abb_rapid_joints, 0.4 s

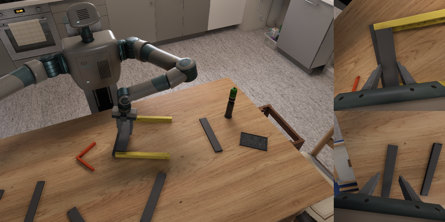R joints 103 57 -117 54 -75 81 13, 658 -646 78, 0 0 -100, 32 95 0, 70. L joints 98 28 -105 128 -92 70 -107, 448 53 51, 0 -12 -99, 42 90 -11, 56. Torso joints 582. Base. Camera 1378 -40 1114, -66 25 -71, 37 93 -2
T_ROB_R: MoveAbsJ [103.2,56.8,-117.1,54.2,-74.6,81.3,13.4], vmax, fine, tool0;
T_ROB_R: g_MoveTo 69.6;
T_ROB_L: MoveAbsJ [98.1,28.4,-104.6,127.5,-92.1,70.0,-106.6], vmax, fine, tool0;
T_ROB_L: g_MoveTo 55.5;
Set_torso [582.3];
Set_base [0.0,0.0,0.0];

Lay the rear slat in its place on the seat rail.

T_ROB_L: MoveAbsJ [97.8,28.7,-104.8,128.2,-92.7,69.9,-106.1], vmax, fine, tool0;
T_ROB_L: g_MoveTo 45.5;
